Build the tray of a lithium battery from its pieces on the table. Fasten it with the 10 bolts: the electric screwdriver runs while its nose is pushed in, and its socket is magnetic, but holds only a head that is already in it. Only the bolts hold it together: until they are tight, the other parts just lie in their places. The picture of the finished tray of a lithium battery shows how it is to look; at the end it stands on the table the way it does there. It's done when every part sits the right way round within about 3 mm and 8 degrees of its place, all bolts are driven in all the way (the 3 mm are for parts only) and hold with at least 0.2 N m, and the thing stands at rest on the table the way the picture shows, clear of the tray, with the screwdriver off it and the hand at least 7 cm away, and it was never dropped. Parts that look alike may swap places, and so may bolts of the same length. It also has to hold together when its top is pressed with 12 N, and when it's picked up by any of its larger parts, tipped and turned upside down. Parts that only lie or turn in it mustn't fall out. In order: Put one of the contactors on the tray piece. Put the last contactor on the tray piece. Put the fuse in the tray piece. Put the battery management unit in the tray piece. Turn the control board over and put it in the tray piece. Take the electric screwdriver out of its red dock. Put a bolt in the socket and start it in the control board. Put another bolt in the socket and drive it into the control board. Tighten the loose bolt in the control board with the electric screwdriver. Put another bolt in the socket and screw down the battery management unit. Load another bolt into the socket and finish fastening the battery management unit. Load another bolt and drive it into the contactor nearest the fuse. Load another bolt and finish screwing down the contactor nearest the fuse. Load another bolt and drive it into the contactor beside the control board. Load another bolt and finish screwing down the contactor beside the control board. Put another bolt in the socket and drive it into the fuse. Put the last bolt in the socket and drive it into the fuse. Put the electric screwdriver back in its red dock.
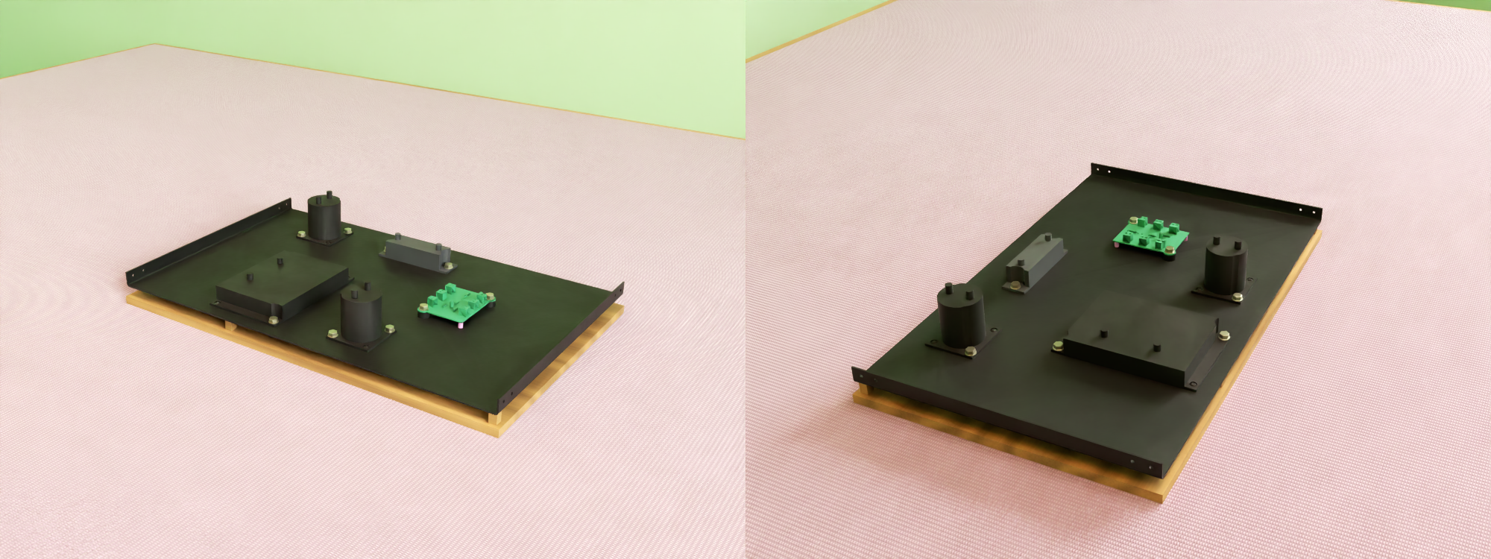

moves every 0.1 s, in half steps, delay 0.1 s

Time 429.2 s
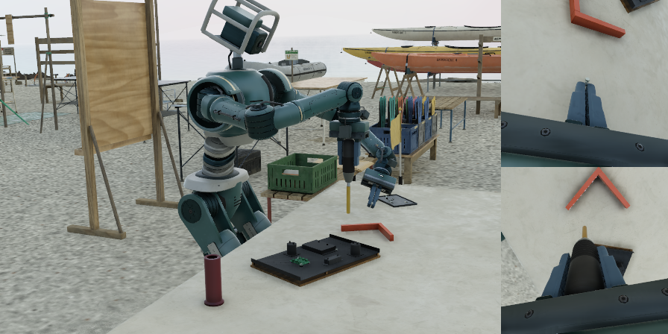C512 R573599723498600501588502453036e508560688 L597648773465562429407471521002e586585873

R533478602500480498500 L457490451448520482500
R533486600500480500500 L464496462457514485500
R532488592500482500500 L477494471469510489500
R527496581500486500500 L482496482479506494500
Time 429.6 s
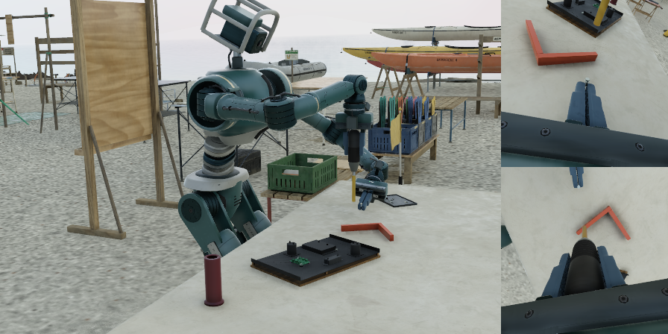C512 R580596744498600500594502466036e522556698 L588646762459537417409494542002e579598870

R519506564500490500500 L489498491488504497500
R515512548502492498500
R509518529502494498500
R504520515500496500500
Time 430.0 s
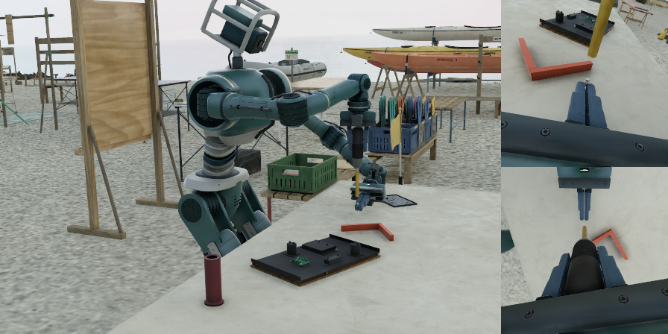C512 R585597758498600500597502474036e530556708 L585645759457529414411501545002e577602868

R501516506
R500510502
R500506500
L500498500
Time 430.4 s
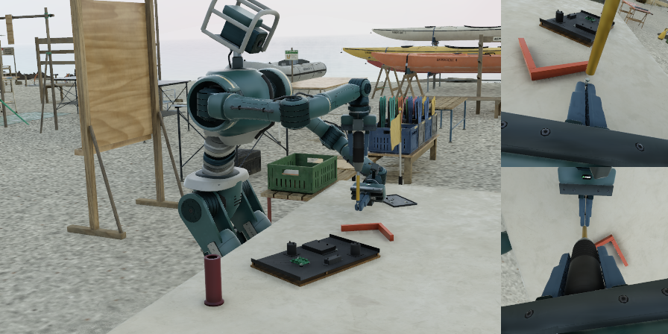C512 R585600760498600500597502476036e531558709 L585645759457529415411501545002e577602868

hold
hold
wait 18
L500496500
L500492500
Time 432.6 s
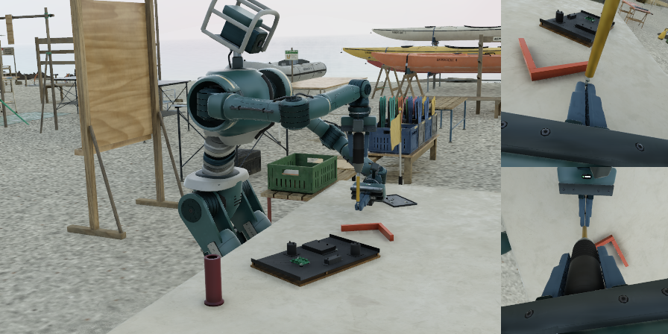C512 R585601760498600500597502476036e530558709 L585645759457529415411501545002e577602868

hold
L500496500
hold
L500496500
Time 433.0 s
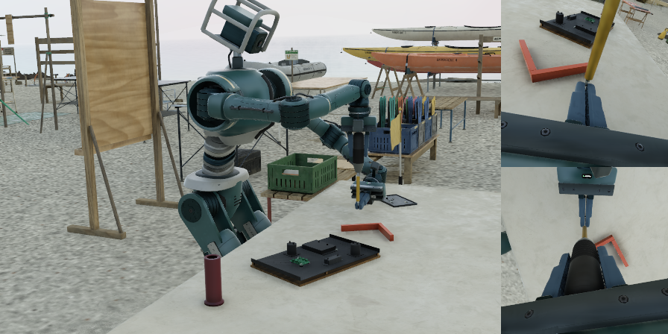C512 R585601760498600500597502476036e530558709 L585644759457529415411501545002e577601868

hold
hold
L498498500
L498496500
L500498500
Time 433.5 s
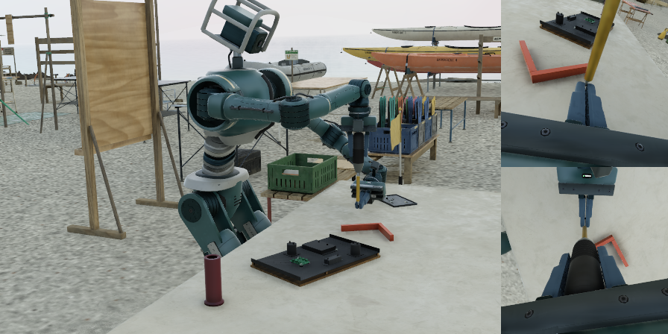C512 R585601760498600500597502476036e530558709 L585643759457529415411501545002e578601869

hold
hold
hold
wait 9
R498498500500512500500
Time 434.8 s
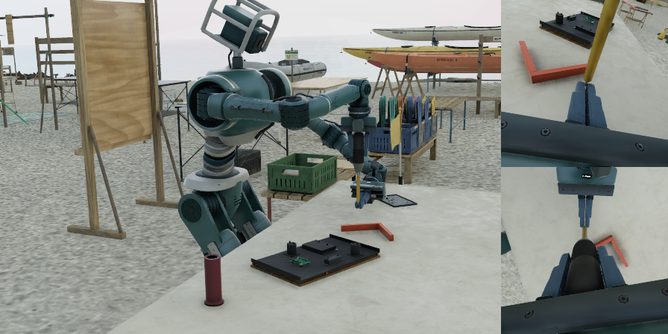C512 R585601760498600500597502476036e530558709 L585643759457529415411501545002e578601869

R498500500500528500500
R498500500500538502500
R500500500500538502500
R498500500500538502500
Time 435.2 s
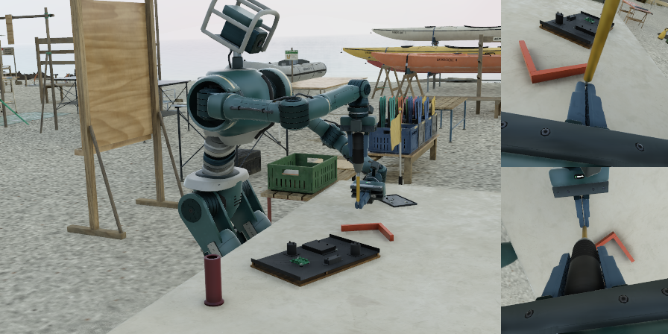C512 R585601760498600500592502460036e530558709 L585643759457529415411501545002e578601869

R498502500500538502500
R498500500500538502500
R498500498500538502500 L500498500
R498498498500538502500
